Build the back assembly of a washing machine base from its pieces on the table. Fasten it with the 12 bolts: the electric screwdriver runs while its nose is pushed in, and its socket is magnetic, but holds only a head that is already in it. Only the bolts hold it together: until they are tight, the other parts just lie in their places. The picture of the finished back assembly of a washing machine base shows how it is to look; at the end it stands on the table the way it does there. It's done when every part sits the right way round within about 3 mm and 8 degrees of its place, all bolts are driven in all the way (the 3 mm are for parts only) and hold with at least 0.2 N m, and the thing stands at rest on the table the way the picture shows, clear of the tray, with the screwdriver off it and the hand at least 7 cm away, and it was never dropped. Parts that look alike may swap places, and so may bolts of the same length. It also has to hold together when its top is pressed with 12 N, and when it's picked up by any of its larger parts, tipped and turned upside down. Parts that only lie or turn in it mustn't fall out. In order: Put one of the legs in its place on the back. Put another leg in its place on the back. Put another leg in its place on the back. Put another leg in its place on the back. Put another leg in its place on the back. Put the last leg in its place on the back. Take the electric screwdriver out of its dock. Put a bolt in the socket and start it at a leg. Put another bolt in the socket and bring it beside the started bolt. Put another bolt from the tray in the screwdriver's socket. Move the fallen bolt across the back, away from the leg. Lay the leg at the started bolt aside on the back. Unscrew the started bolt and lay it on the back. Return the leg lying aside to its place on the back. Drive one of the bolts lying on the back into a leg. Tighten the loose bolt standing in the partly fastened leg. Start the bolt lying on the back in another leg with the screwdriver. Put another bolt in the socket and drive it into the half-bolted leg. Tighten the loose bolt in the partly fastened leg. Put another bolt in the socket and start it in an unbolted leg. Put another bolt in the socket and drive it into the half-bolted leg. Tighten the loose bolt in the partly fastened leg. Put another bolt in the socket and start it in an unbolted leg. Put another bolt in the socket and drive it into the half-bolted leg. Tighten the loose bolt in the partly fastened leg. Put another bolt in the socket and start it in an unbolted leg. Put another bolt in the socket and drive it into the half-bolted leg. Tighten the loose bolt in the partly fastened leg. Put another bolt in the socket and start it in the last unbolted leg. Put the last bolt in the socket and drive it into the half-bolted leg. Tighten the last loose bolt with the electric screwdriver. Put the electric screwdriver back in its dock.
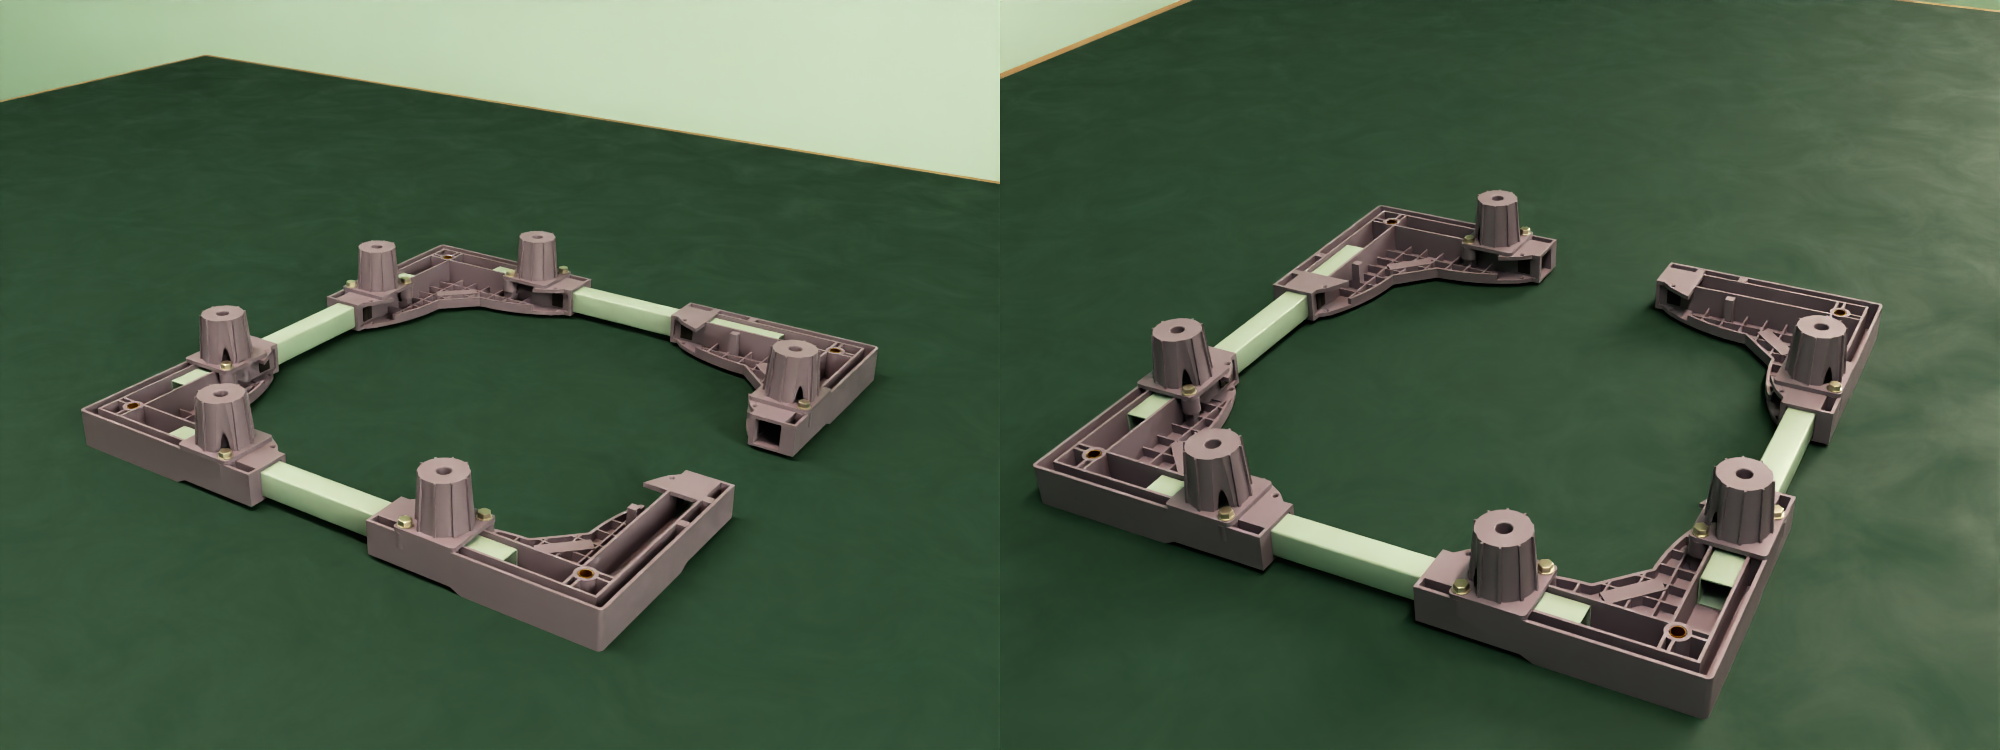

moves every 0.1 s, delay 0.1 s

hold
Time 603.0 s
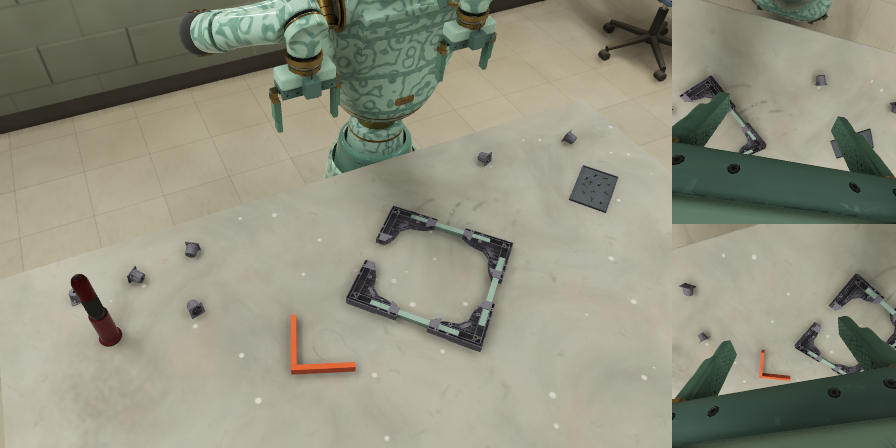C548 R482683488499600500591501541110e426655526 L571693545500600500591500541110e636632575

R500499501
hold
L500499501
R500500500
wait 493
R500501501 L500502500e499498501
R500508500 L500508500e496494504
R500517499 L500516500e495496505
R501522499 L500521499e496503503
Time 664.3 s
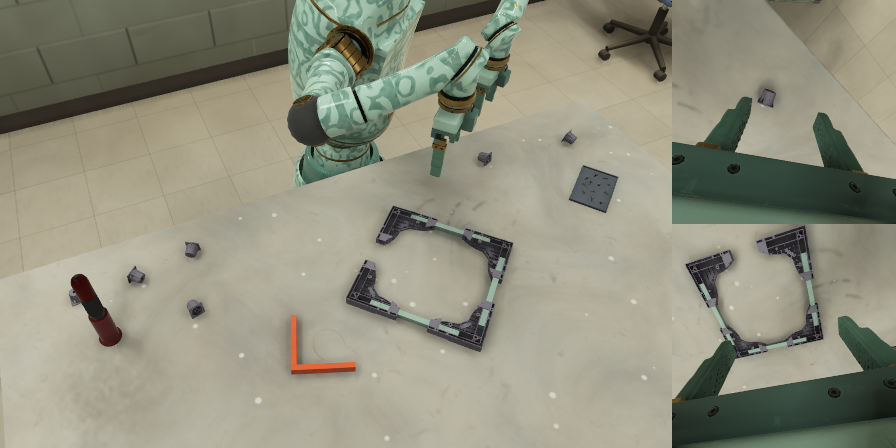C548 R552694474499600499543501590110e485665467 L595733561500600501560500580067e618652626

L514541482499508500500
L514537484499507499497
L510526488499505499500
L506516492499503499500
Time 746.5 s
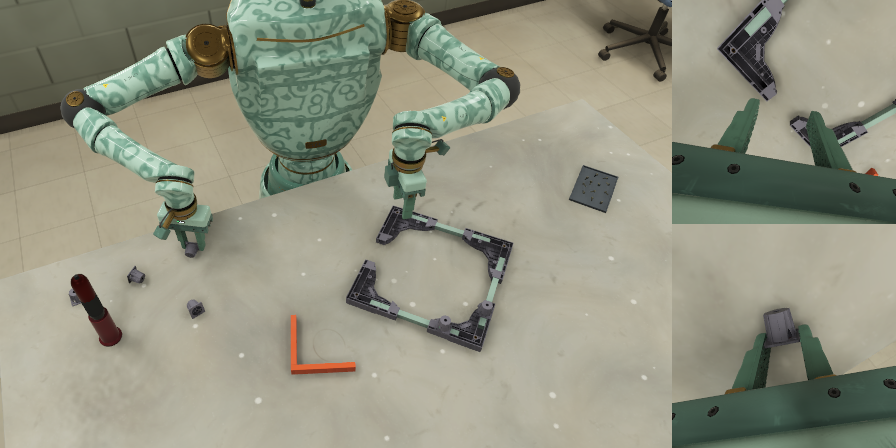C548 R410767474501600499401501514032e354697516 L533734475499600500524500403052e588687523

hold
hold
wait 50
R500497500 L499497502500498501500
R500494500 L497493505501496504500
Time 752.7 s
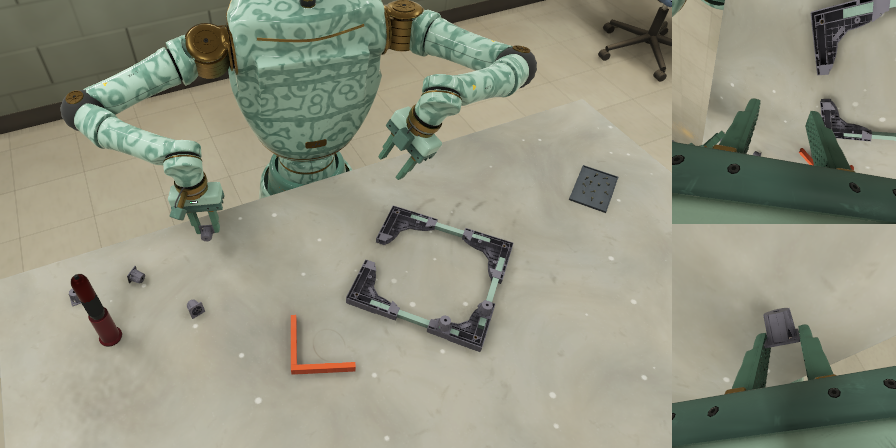C548 R424751474511599496401511492032e355695513 L526712486458591508562535429050e597680532

R550485500494477489500 L496492485517480518500
R550487500493477489500 L498499478518481517500
R550488500491477489500e520510481 L497504475518483516500
R551486500490478489500 L496505475518485515500
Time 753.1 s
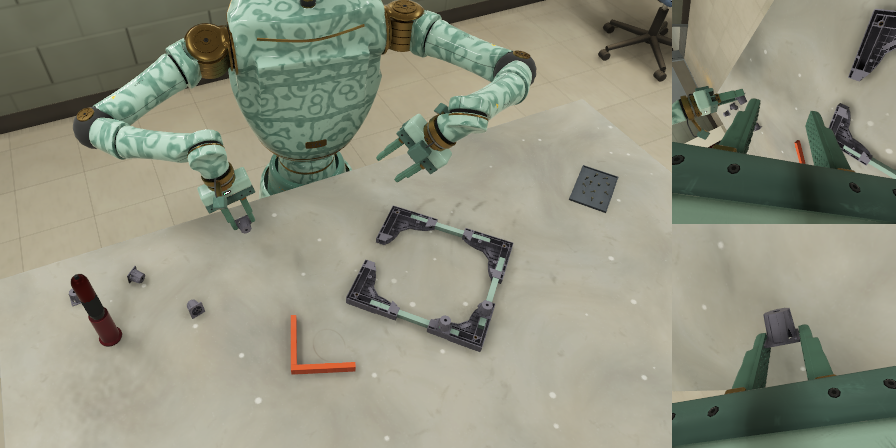C548 R446745474528596494413523457032e363700504 L524710479433573514565566462050e598683533

R551485500489479489500 L492507480515488512500e489522490
R550485501488479489500 L488511487511491508500e489527492
R549485502487479490500 L484513495506495505500
R550485502487479490500 L481513502502498502500e493519497
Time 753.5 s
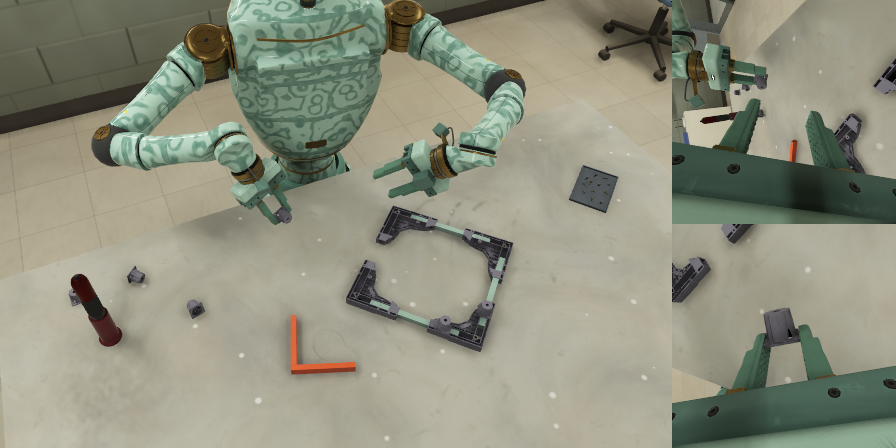C548 R468739474545589491436525427032e374706496 L520714471420558516557581488050e593692529

R550486502486480490500 L483511504
R550486501484481490500 L488508502
R548486501484482491500 L493504501
R542487501486485492500
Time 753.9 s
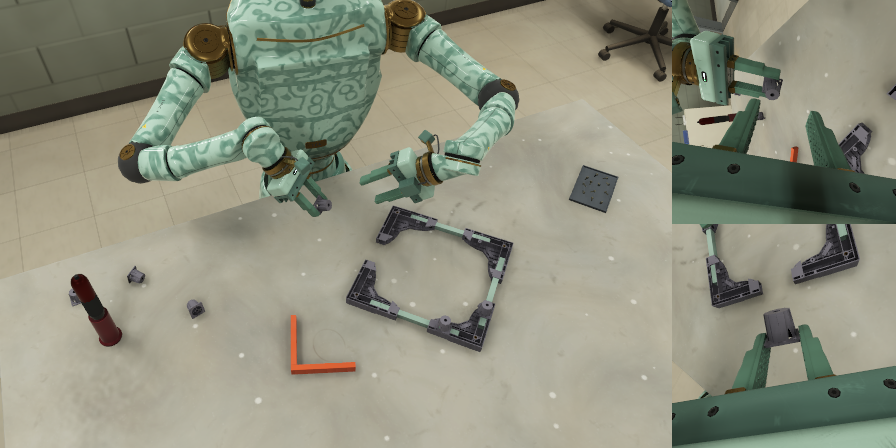C548 R490733475560579488465513407032e388712489 L514718472420557516556582489050e591698527

R533489501488488493500
R523493501491492495500
R512496500495496497500
R504498500
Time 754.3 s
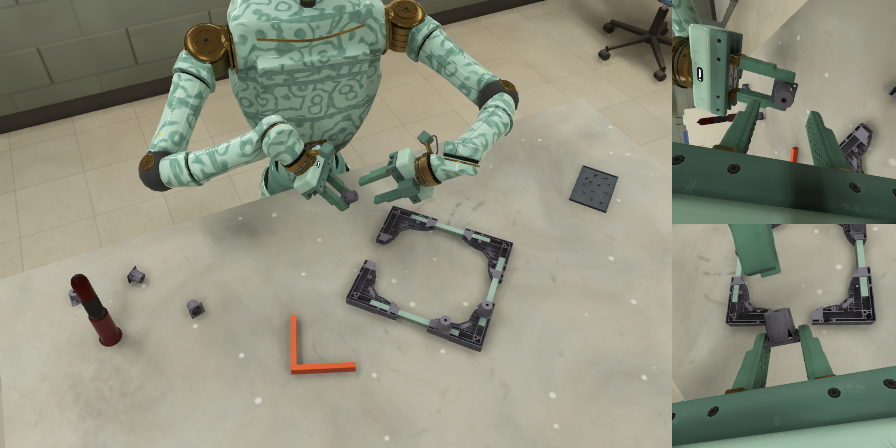C548 R503729475568572487481500402032e399716487 L514718472420557516556582489050e590698527

hold
hold
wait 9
L498501501
L496503502
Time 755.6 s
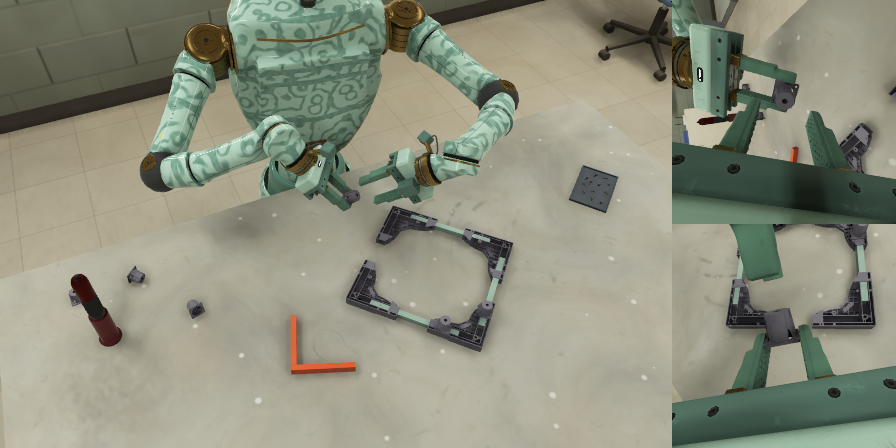C548 R504728475569571487481500402032e399716487 L514718472420557516556582489050e591698527

L493505503501501500500
L489508503
L486510503
L485509504500501500500
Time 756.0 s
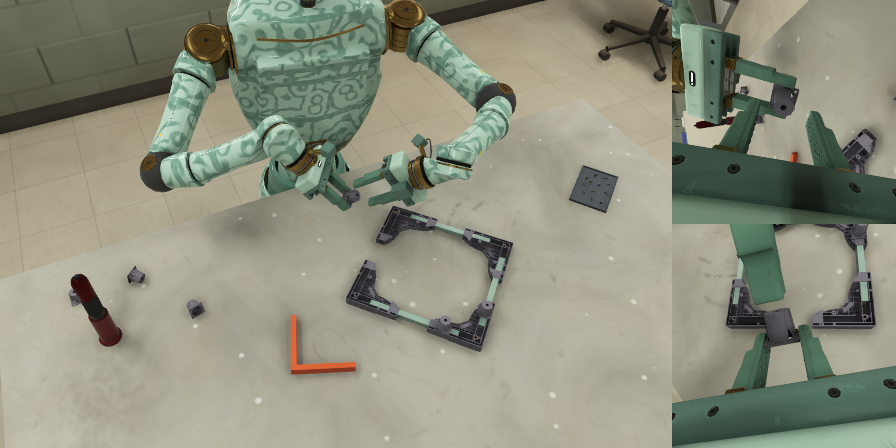C548 R504728475569572487481500402032e399716487 L510722473420557517556582489050e589700526

L488507504
L492505503
L496503502
hold
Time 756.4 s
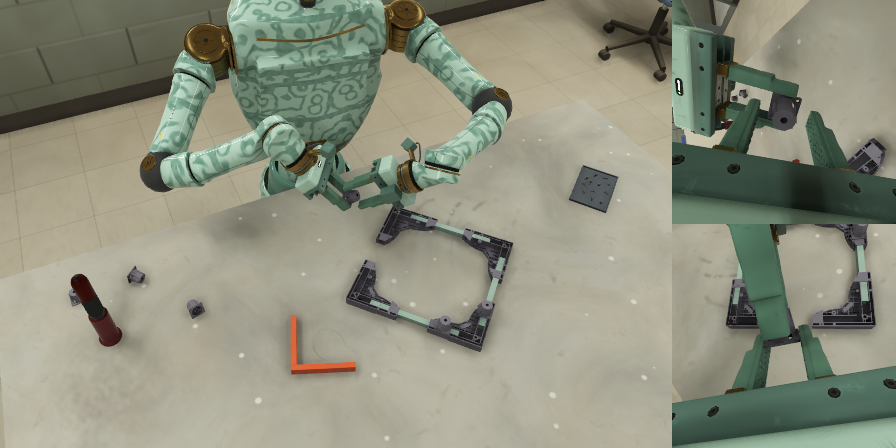C548 R504728475569571487481500402032e399716487 L505725474420557518556582489050e587702526

L499500500
L499500500500500500460
L500500501500500500460
L500499501500500500462
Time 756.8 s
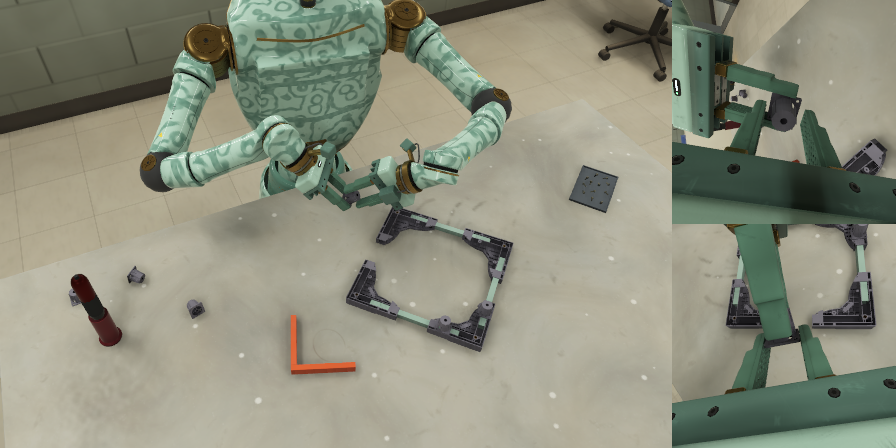C548 R504728475569571487481500402032e399716487 L505725474420557518556582489027e587703525

hold
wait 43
R500500500500500500520
hold
R500499501
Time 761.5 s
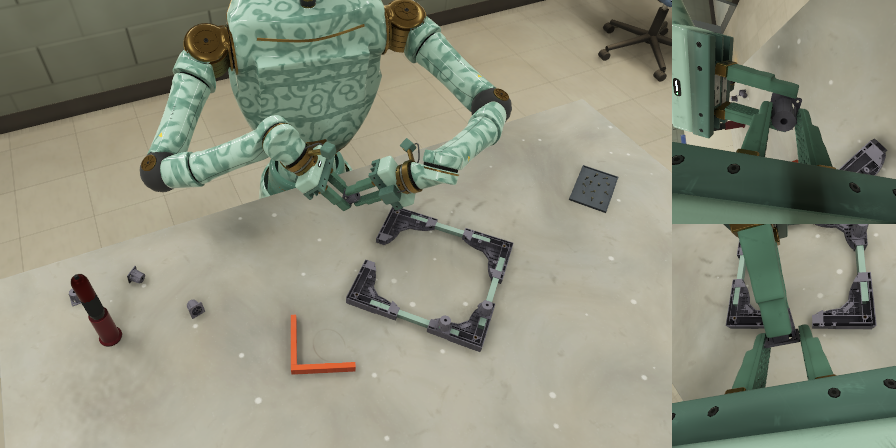C548 R504728475569571487481500402044e399716487 L505725474420557518556582489026e587703525

hold
hold
hold
R498498501 L502498500
R495495501 L505496500
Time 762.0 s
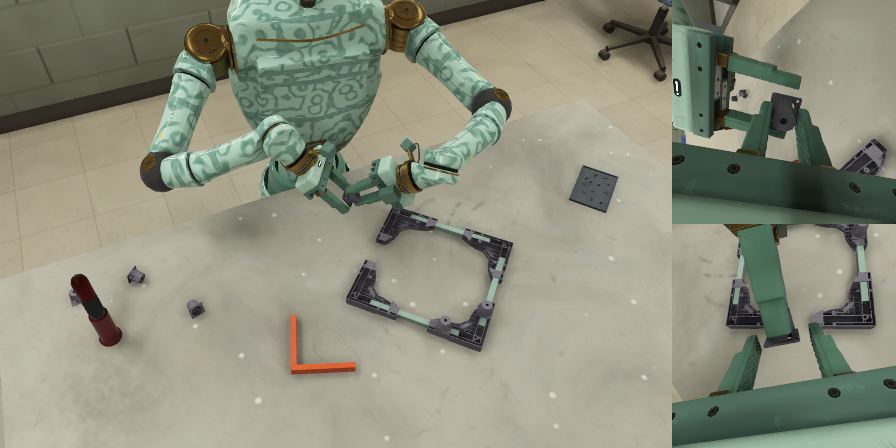C548 R504728475569571487481500402052e400716487 L505725474420557518556582489026e587703525

R490490502 L511494500
R485484504 L517493500499500498500
R478484503503503501500 L522496503497501494500
R471487501508508501500 L526504507496502488500
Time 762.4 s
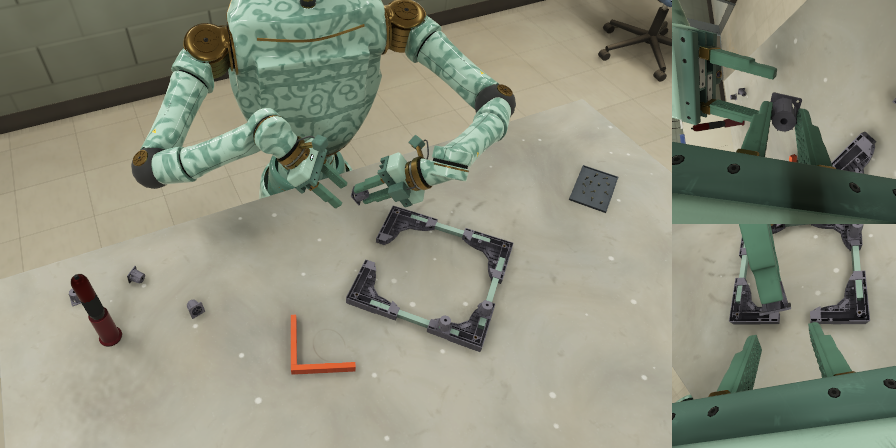C548 R498723476569572487481500402052e396713487 L511723474421559517558581488026e589701527

R464495497514515502500 L528513511494503484500
R458503493520522503500 L531519515492504480500
R454510490524528504504 L533522517492504478500
R450515489526532504500 L533522517492504477500
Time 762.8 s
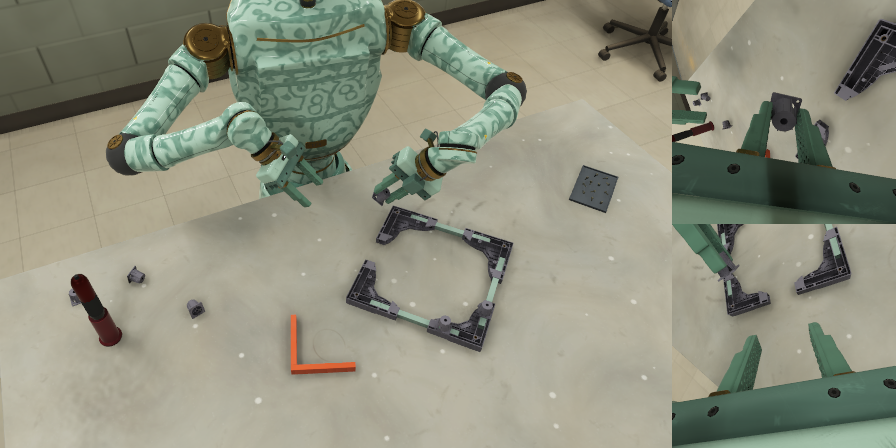C548 R482723474563577487455522413052e383707490 L524729479440579513576562477026e595696531

R449517489526534505500 L533522516493505477500
R449517489525535505497 L534522516493506477500
R449516490524536505500 L534522516494505477500
R448516491523536506500 L533521515494505478500
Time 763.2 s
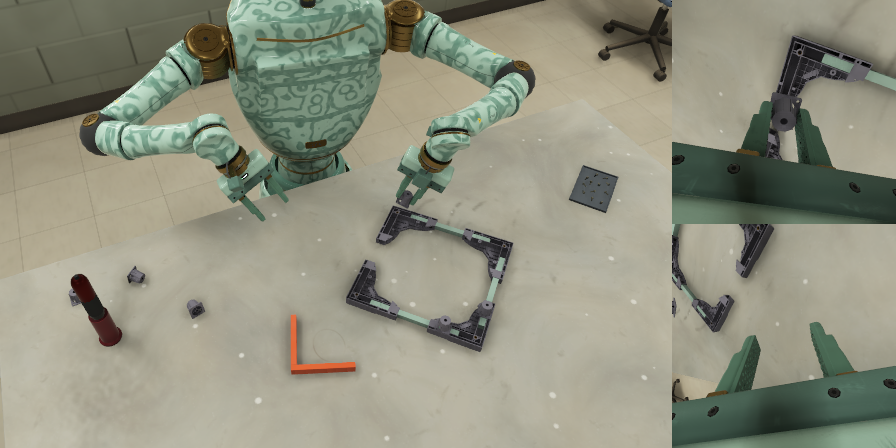C548 R460730469551585489419543460053e368700499 L539739486471595506589530466026e601693537

R447515490521537506500 L528523514495505481500
R448515490519538506500 L522525511497503485500
R448515490518538507500 L514525507498502490500
R449514490517538507500 L506524504499501495500
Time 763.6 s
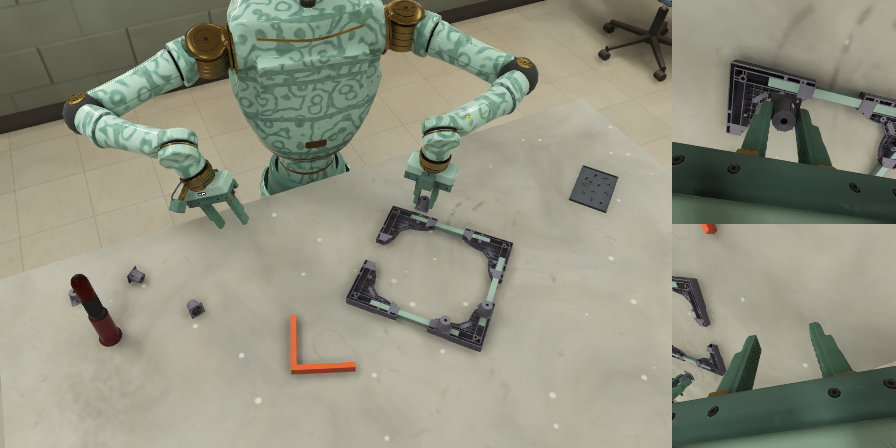C548 R437736464538592491411539524053e358694509 L550749491496600501592504460026e604693542

R448514489515539507504 L502522502
R448514490513540508500 L500515500
R448515490512540508500 L500508500
R448515489511541508500
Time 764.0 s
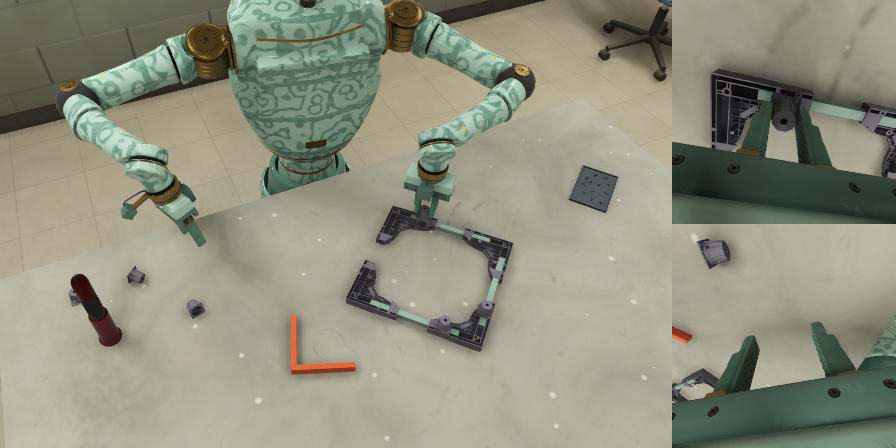C548 R415743460524597494439520577057e353691516 L551758491499600501591501459026e603697542

R448515489509541508500
R448514490507541509500
R451513490506539509503
R456511491505536508500
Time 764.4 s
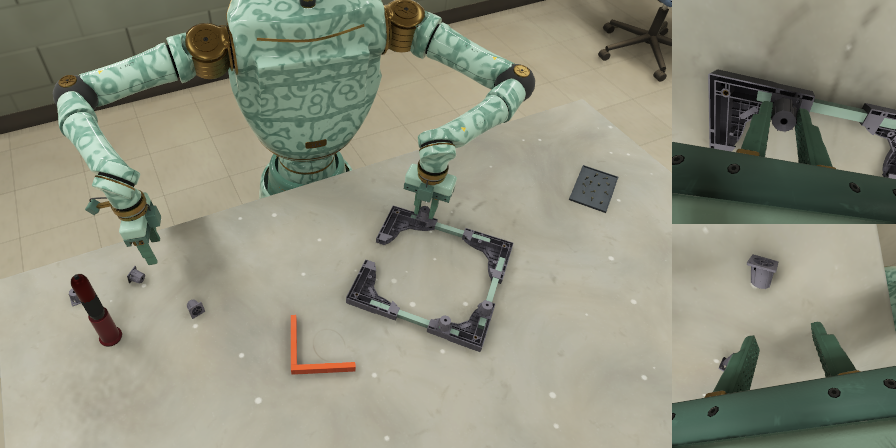C548 R392749455509600497495503600057e351690519 L551758491499600500591501459026e603698542

R465508493503529507500
R475505495501520505496
R486503497500511503500
hold
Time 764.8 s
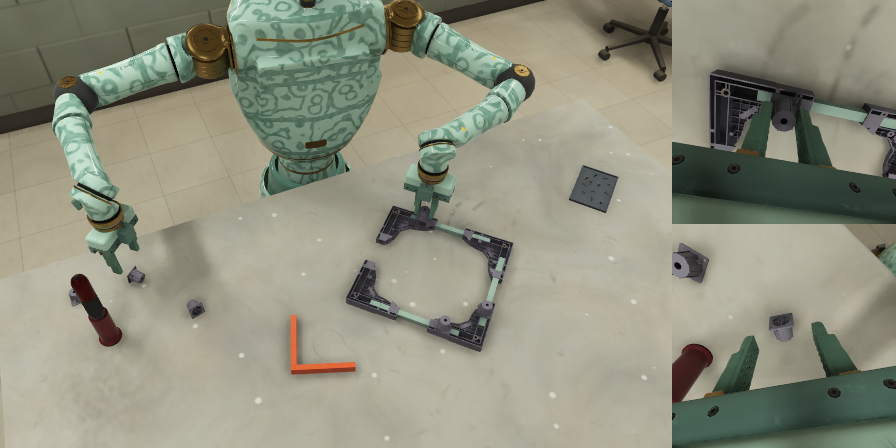C548 R378753452500600499534501594056e351690519 L551758491499600500591501459026e603698542

hold
hold
hold
hold
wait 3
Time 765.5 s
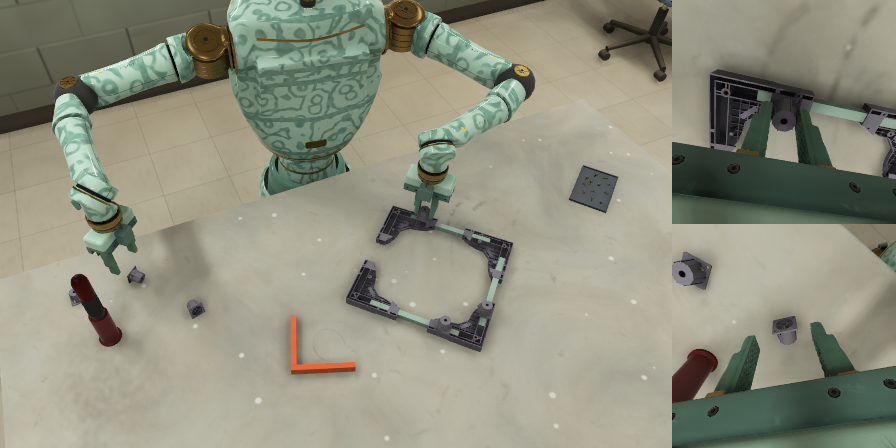C548 R378753452499600499535501594056e351690519 L551758491499600500591501459026e603698542

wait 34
L500502501
L501503501
L501503501
L501503500
L501504500
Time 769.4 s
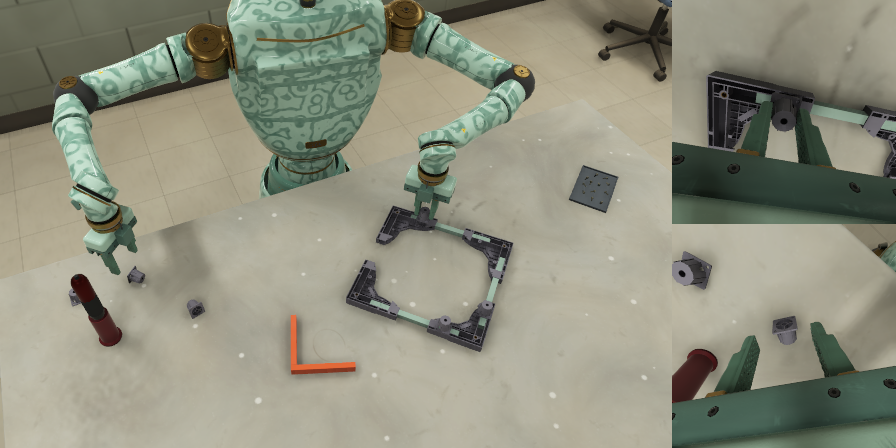C548 R378753452499600499535501594056e351690519 L551759492499600501591501459026e603698543

L500504501
L500504501
L500504501
L500504500
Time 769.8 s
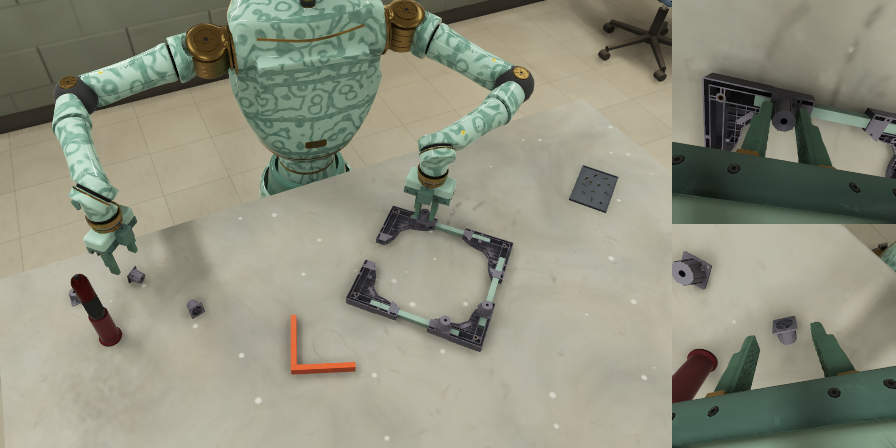C548 R378753452499600499535501594056e351690519 L552761492499600501591501459026e603699543

L500499500
hold
hold
L500500501
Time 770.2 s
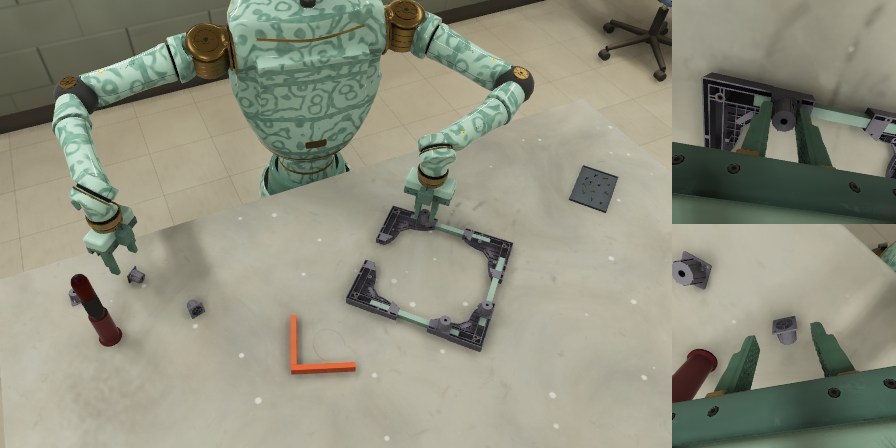C548 R378753452499600500535501594056e351690519 L552761491499600500591501459026e603699543

hold
hold
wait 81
L500500501501500500518
hold
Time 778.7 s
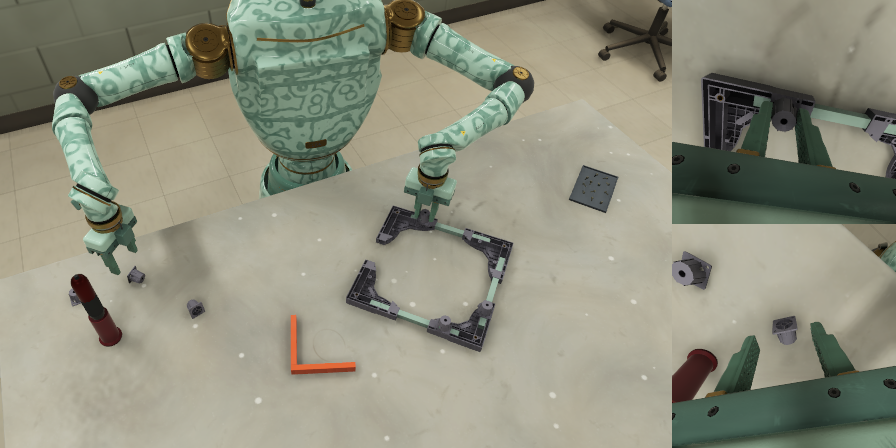C548 R378753452499600499535501594056e351690519 L552761492499600500591501459026e603699543

hold
hold
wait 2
R500501500500500500503 L500498500
R500504501 L500494500
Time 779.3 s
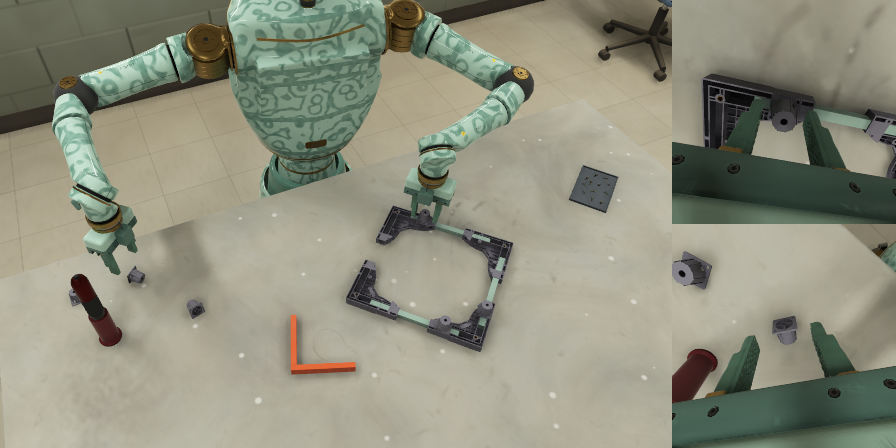C548 R378753452499600499535501594056e351690519 L552761492499600501591502459044e603699543

R500507501500500500492 L500488500
R499512500 L501480501
R500515499500500500493 L504474502
R501516500 L509472505
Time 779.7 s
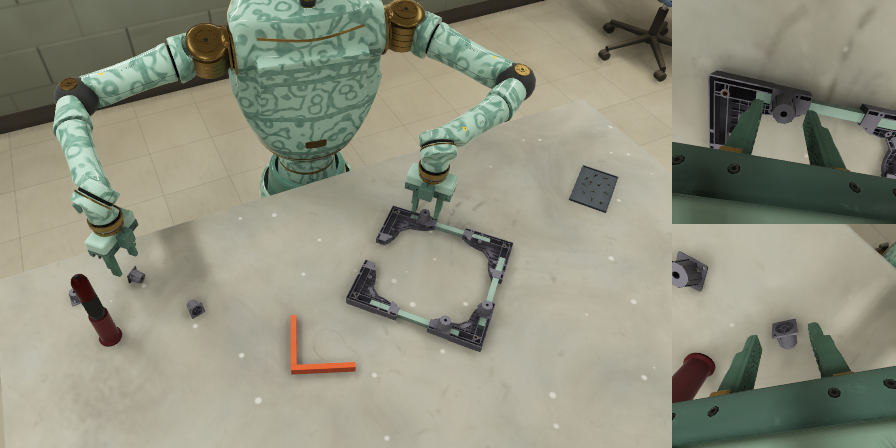C548 R377756452499600500535501594051e352691519 L552756492499600501591501459044e604696543

R501516500 L517471508500501500500
R500514500 L526470512
R500512501 L531471515499500500500
R500509501 L531473516
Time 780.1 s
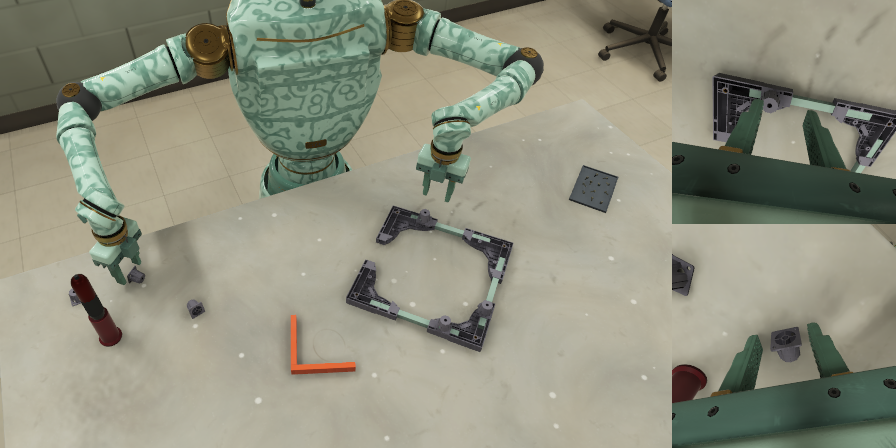C548 R378763451499600500535500594049e353693517 L559743495499600501591501459044e608689549

R500506501 L527477513
L520485509
R499501500 L512492506501500499500
L505496503
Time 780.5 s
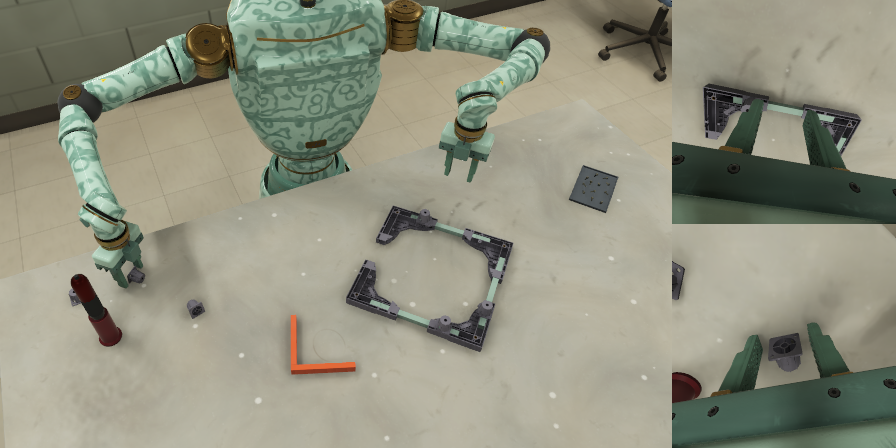C548 R378766452499600500535501594049e353694517 L570734500499600500591501459044e613684560

hold
hold
R500499501500501500460
R500499501500501500460
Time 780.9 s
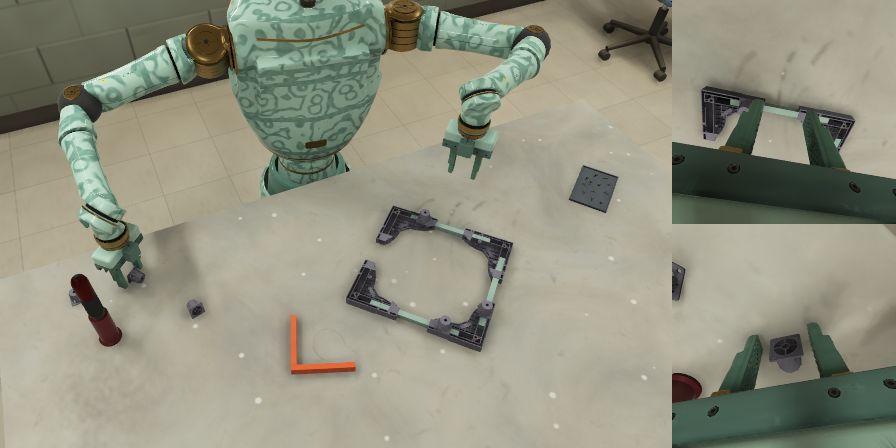C548 R378767451499600500535501594049e353694517 L572733501499600500591501459044e613684561

R500499500500500500465
hold
hold
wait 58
R500498501 L498498499500499501500
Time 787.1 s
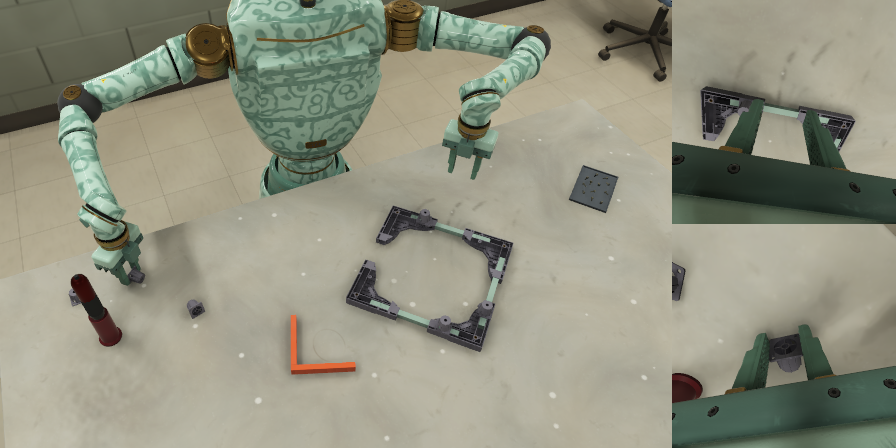C548 R378767451499600500535501593032e353694517 L572733501499600500591501459044e613684561

R500494501 L494496497500497502500
R500487500 L486493493501495504504
R501481501 L477489489502491507500
R506477502501499498500 L470484485503488509500
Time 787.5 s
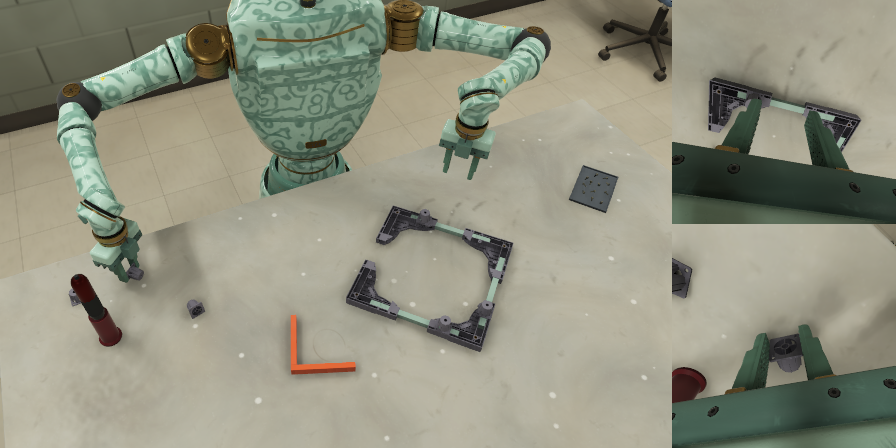C548 R378763452499600500536501593032e352693518 L567731499495600501593505465048e612683558

R515476504501498496500 L464481482504486511500
R526479506502498494500 L462479479505485512500
R536483508504497491500 L461478478505484513500
R544487509505496488500 L461478477506484512500
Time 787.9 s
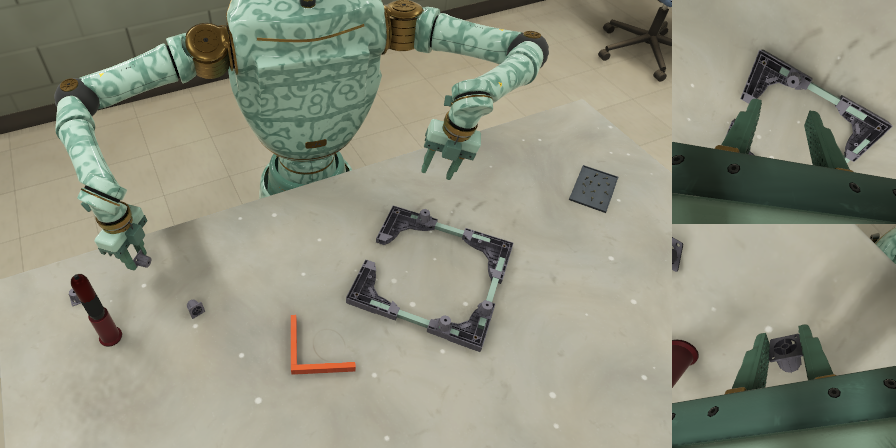C548 R386753454506600502533497594032e352691518 L552723490478597505596523487048e607680547

R549489509504495487500 L461477478507485512500
R550491509504495486500 L460476478507485512504
R550491510504495486500 L460477478508485512500
R551490511504495486500 L461480479508486512500
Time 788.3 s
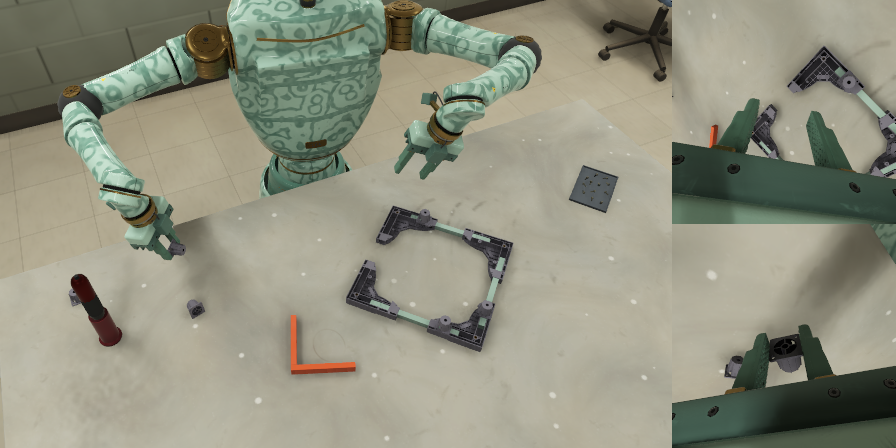C548 R407749457524597509524485596032e354693514 L535713480460591509591539512052e599676535

R552490510503496486500 L463484482508488510500
R553490510503496486500e510505487 L466491486507490508500
R552490510503496485500 L470501491504493506500
R552489510503496485500 L477510496502496504503
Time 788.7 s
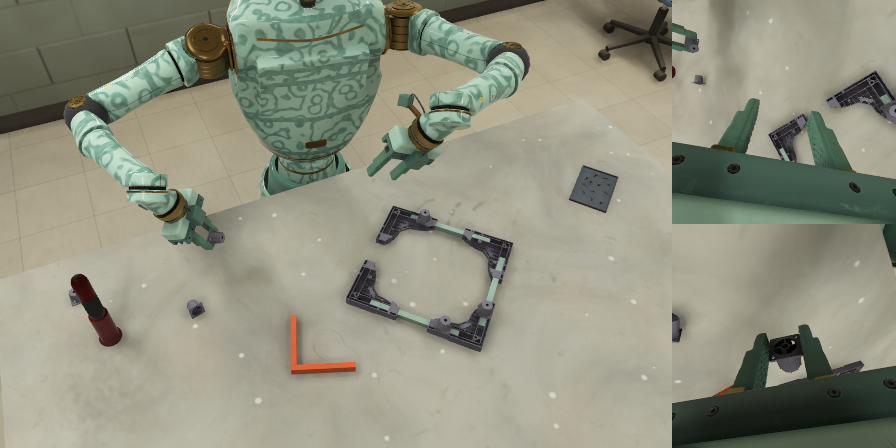C548 R429744462542589516514476596032e358696509 L519708473446584511582548532052e590674526

R552488510503496485500 L483516500501498503500
R551488509502496486500 L488516502500499501495
R551489509502496486500 L492512502
R551489509501497485500 L495506502
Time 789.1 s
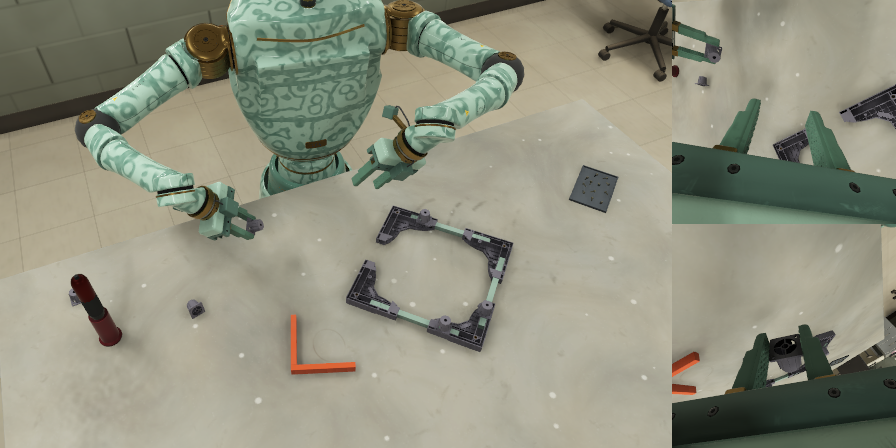C548 R452740466559578523502471596032e365700503 L512714473444582511579550535050e588678523

R551488509501497485500 L498503501
R550487510501497485500
R551487511501497485500
R550488510501498485500
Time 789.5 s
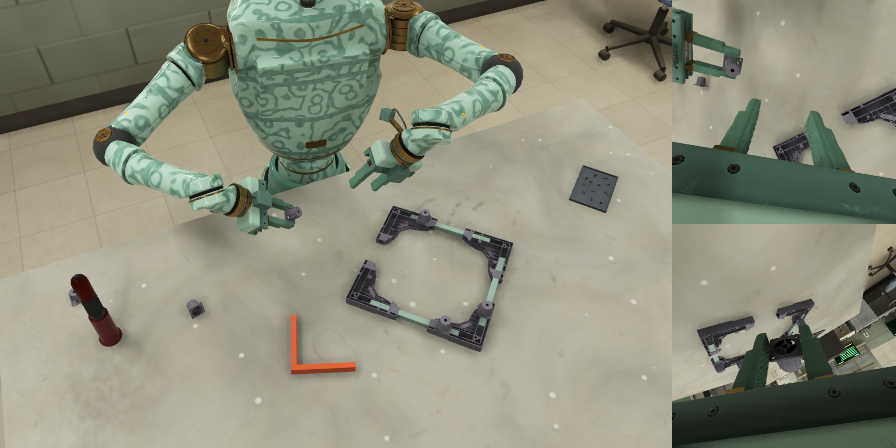C548 R474734470573563528490469595032e374707497 L511715473444582511579550535050e587679523

R550489509501498485500 L500499501
R547490508501498486500e528518491
R543491507501499487500
R534492506500499490500
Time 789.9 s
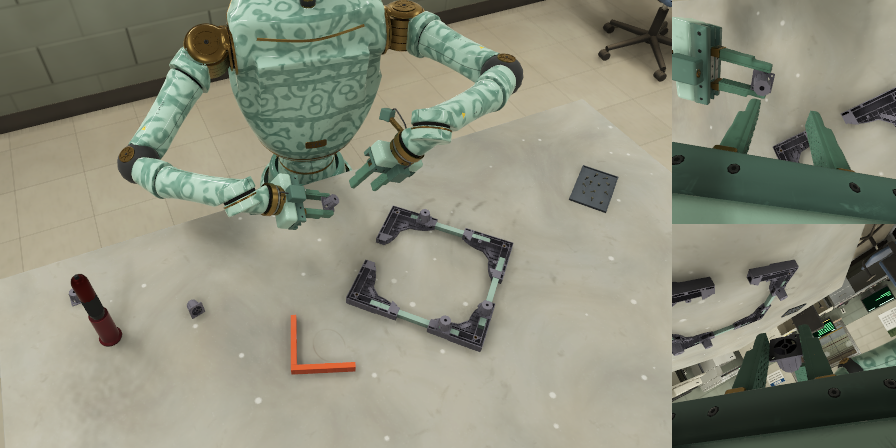C548 R495730474583546532480470593032e386716492 L511715473444582511579550535050e587679523

R523494505500499493500
R514497503500500495500
R506499501
hold
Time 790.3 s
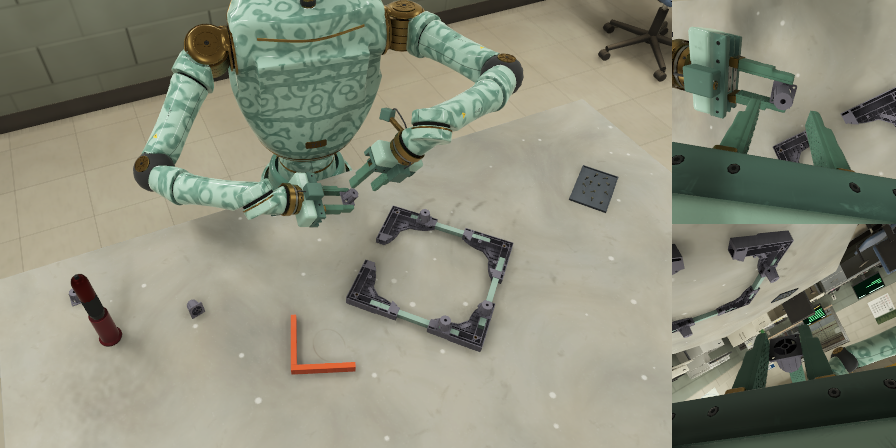C548 R504728476587537533477472593032e394721491 L511715473444582511579550535050e587679523

hold
R499499501
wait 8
L498502501
L496504501
L494508501
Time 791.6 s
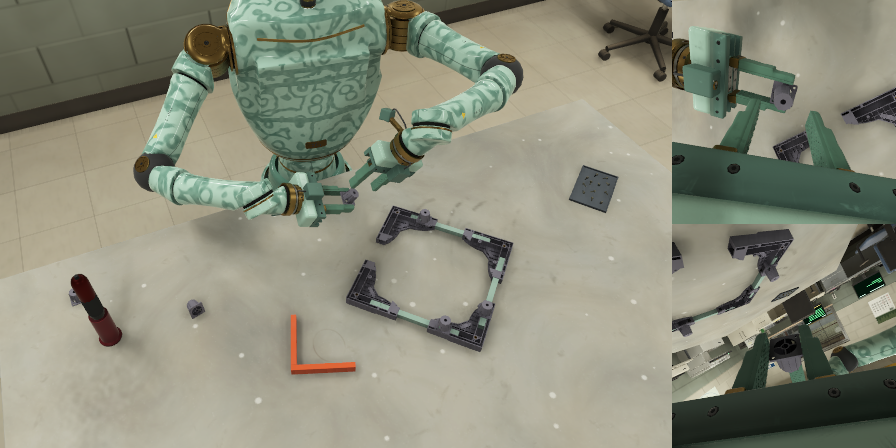C548 R504728476587537533477472593032e394721491 L511716473444582511579550535050e587679522

L492512501500499500500
L491514502
L490515502
L492511502
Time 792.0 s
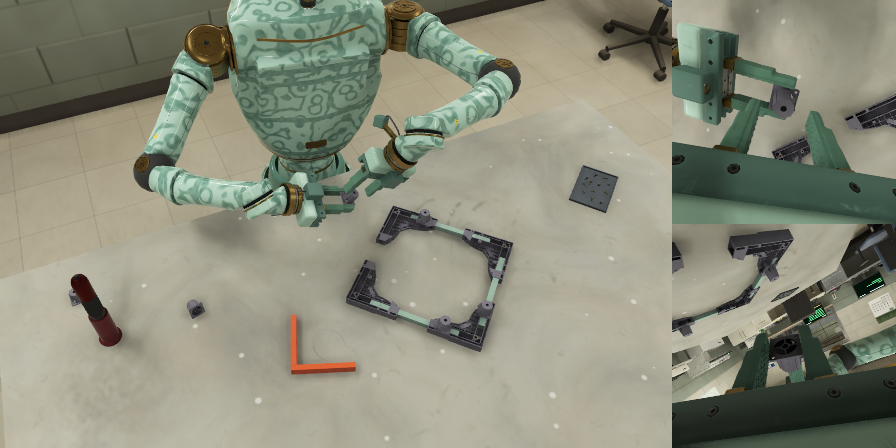C548 R504728476587537533477472593032e394721491 L508721473444582510579550536050e586682521

L495507502
L498504502
L499501501
hold
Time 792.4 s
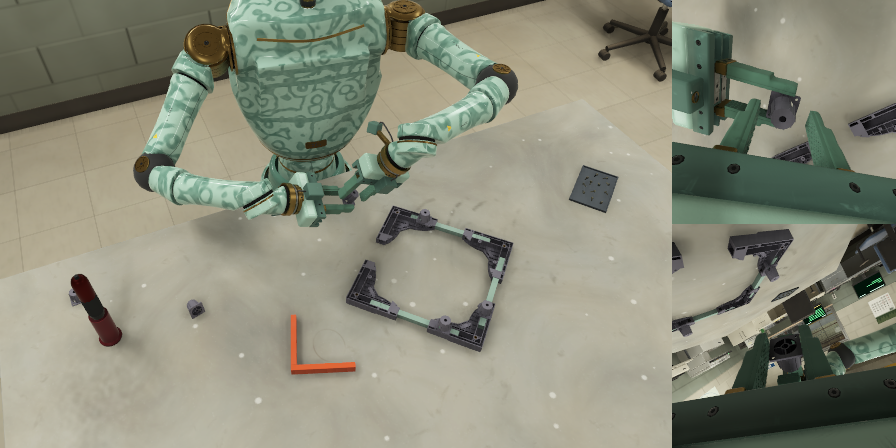C548 R504728476587537533477472593032e394721491 L505724474444582510579550536050e585684521

L499499500500500499460
L499500501500500499460
L500500501500500500460
L501500501500500500490
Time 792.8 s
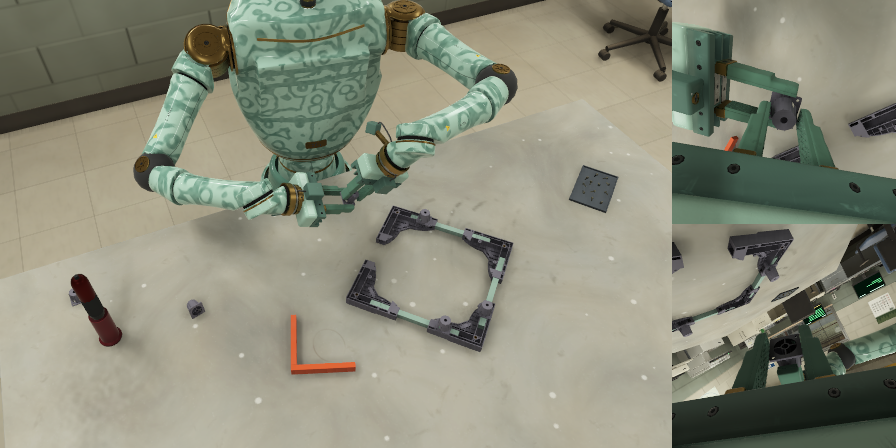C548 R504728476587537533477472593032e394721491 L505724474444582510579549536026e585684520

R500499500 L501499501500500500490
L500499501500500500490
hold
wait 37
R500499500500500500520
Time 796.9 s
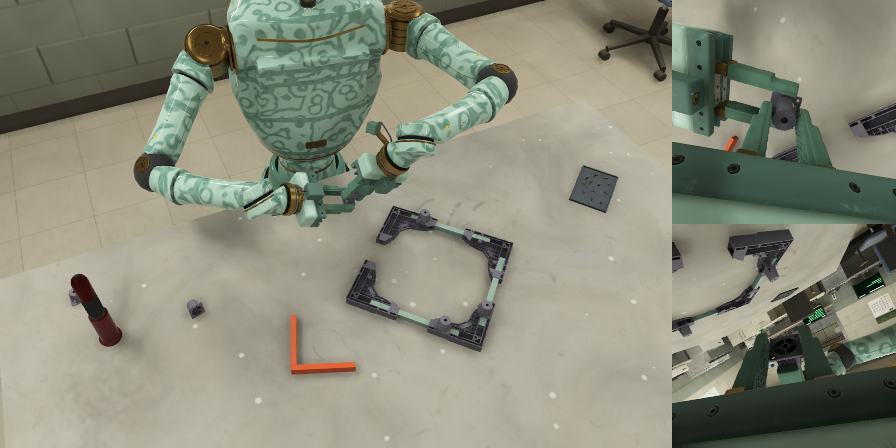C548 R504728476587537533477472593032e394721491 L505724474444582510579549536026e585684521

hold
hold
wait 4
R497498500 L502497500
R492496499 L504494500
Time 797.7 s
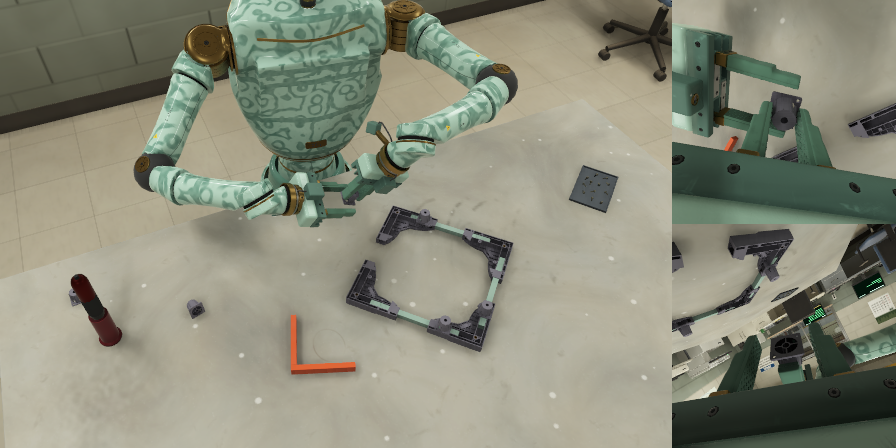C548 R504728476587537533477472593052e394721491 L505724474444582510579549536026e585684521

R485494496 L510490499498502500500
R478492493 L518488497496506499500
R471493491501501503500 L527493495492513497500
R465495489502502505500 L535500492487520496500
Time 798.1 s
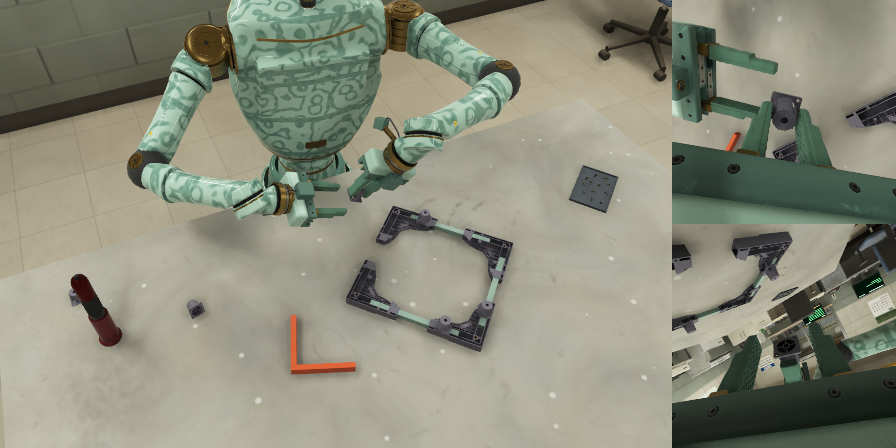C548 R498725474587537533477472593052e389719492 L510721473445583510581550531026e587682522

R459500489503503508500 L543508491483528495500
R454506490505503512500 L547515491480534494500
R451509490506504514500 L549518490480536493500
R449511490505506516500 L551518489481537492500
